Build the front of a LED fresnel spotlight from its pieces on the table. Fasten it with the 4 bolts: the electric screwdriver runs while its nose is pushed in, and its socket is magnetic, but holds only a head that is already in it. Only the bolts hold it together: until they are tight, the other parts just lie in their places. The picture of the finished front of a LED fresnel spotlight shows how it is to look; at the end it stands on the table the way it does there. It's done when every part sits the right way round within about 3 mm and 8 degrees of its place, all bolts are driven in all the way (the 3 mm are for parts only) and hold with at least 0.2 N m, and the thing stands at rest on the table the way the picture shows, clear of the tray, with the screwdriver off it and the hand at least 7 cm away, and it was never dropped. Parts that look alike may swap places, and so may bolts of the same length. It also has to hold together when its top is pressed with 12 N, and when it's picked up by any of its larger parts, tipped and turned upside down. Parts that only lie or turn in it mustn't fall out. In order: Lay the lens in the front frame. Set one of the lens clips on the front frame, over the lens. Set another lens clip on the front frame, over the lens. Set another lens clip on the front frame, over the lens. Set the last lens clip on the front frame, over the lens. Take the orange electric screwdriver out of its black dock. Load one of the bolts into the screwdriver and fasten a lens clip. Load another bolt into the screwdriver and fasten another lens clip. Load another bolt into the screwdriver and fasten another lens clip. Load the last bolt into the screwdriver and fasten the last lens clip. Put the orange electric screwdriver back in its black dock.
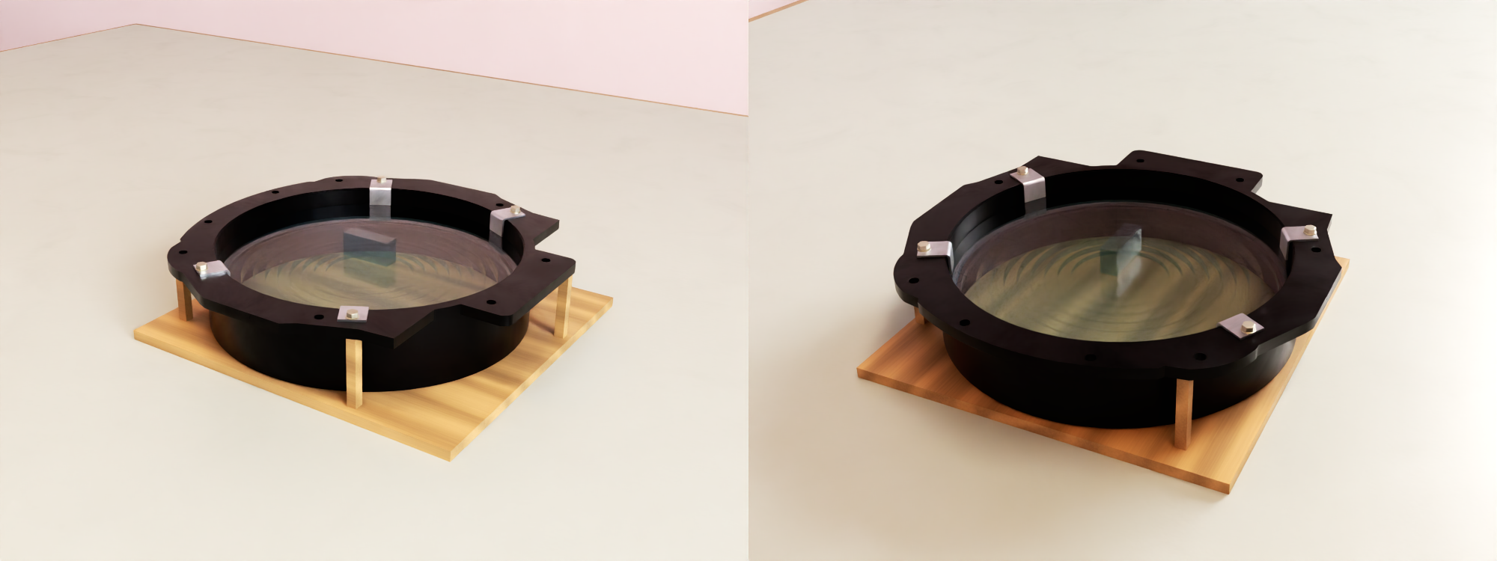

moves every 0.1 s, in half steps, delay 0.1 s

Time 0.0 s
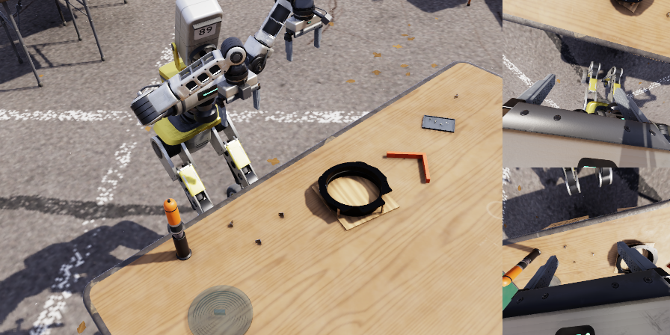C543 R473720542500600500579500562110e410697530 L525708607499600500421499439110e522682673

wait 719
R502500501 B500500504
R508500503500498500500 L501500508500498500500 B500500515
R520500510500494500500 L504500524500494500500 B500500531
R532500520500490500500 L509500537500490500500 B500500546
R538500527500488500500 L508500545500488500500 B500500558
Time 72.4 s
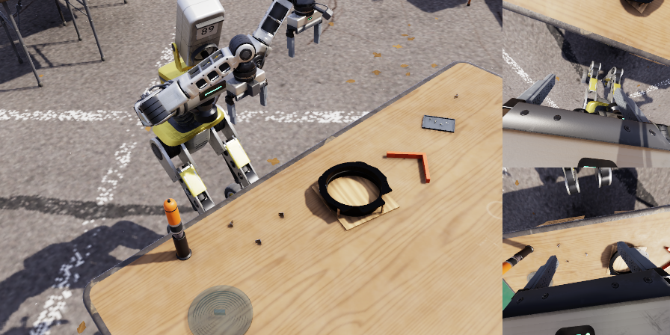C543 R482720547500600500573500569110e417697530 L527708617499600500427500432110e520683679

R533500526500488500500 L504500541500488500500 B500500565
R524500521500490500500 L500500533500490500500 B500500569
R513500513500494500500 L498500522500494500500 B500500568
B500500564
R496500495498502499500 L501498493 B500500555
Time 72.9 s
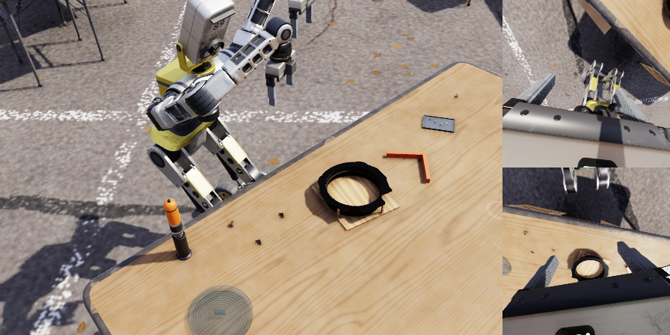C543 R506720570499600500546500589110e448697537 L526708651499600499453499412110e504687708

R489500484498506499500 L505500481500504500500 B500500542
R482500474500508500500 L507500468500510500500 B500500526
R477500464500512500500 L509500459502512501500 B501500510
R471500459501514498500 L510500452502514501500 B508500491
R466500456501516498500 L512500446500516500500 B520499472
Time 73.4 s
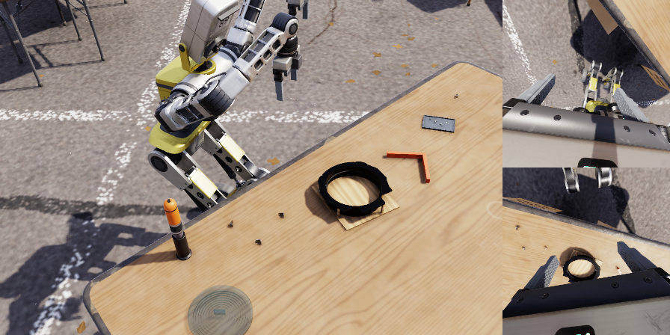C543 R509720572500600499543500590110e458697536 L526708654499600500457499410110e495684713

R466502453502516501500e457498464 L514502440500516500500 B534499455
R469502458502516501500 L511502443500516500500 B542498444
R474500472502512501500 L505500458500512500500 B545498441
R481500485 L498500476500508500500 B541498446
R496498499 L500500497498502499500 B532499458
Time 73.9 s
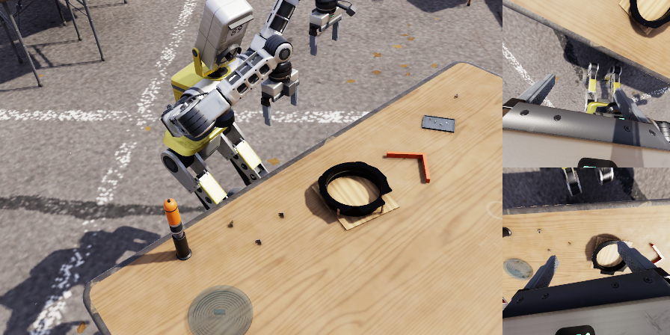C543 R503720539500600501569499572110e445698515 L545708611499600500431499428110e524680679

R513498513499496502500 L501500521498494499500 B518499475
R527498524497490500500 L501498541498488499500
R533498529498486499500 L502498547500486500500
R528498522500490500500 L500498538500490500500
R517502511500494500500 L502500520500494500500
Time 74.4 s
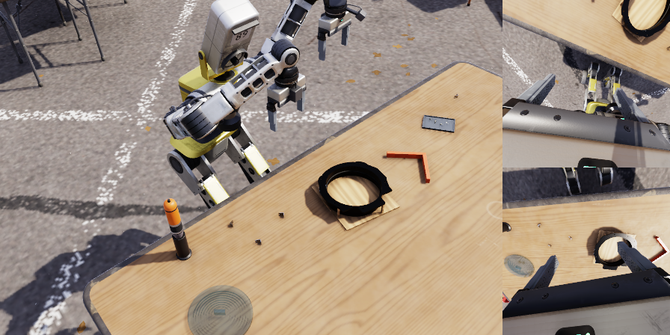C543 R508719535500600500569500572110e448698512 L549708607499600500431499428110e535682671

R508502503
L499500502
hold
hold
L500500500
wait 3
R500502500 L500502500
Re498492493 Le504490505
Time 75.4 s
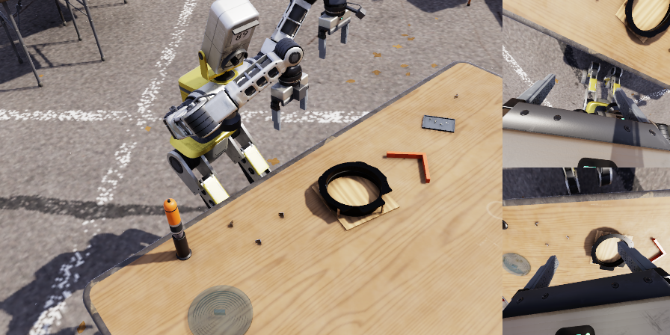C543 R510720536500600500567500574110e450697513 L550708609499600500433499426110e535682674

hold
Re496484489 Le507482511
Re495482486 Le509478512
Re497480485 Le510474513
Re497482485 Le510476510
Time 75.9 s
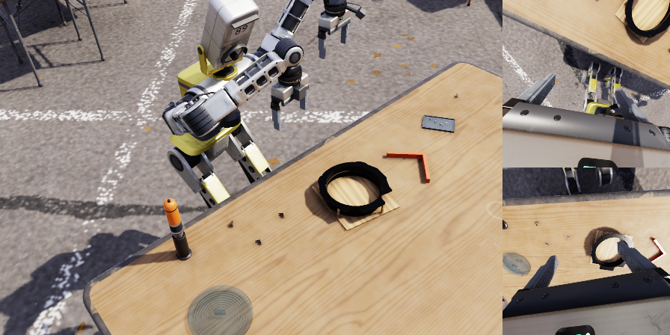C543 R510719536500600500567500574110e449694511 L550708609499600500433499426110e536679676

Re495478486 Le510474510
Re495476486 Le510472510
Re495476486 Le510472510
Re497476488 Le510470510
Re497476488 Le511470509
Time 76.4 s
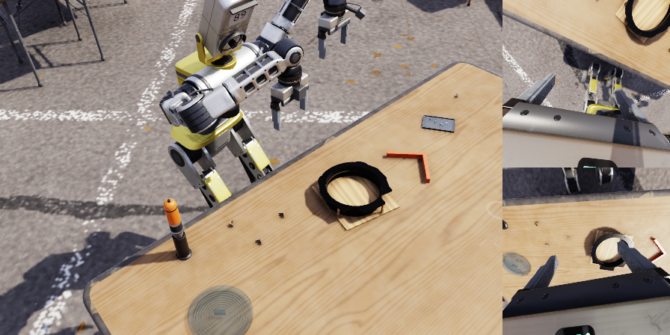C543 R510720536500600500567500574110e448688507 L550708609499600500433499426110e539671679

Re497476488 Le509472507
Re497478490 Le509474507
Re499478492 Le509474505
Le508476503
Le508480503
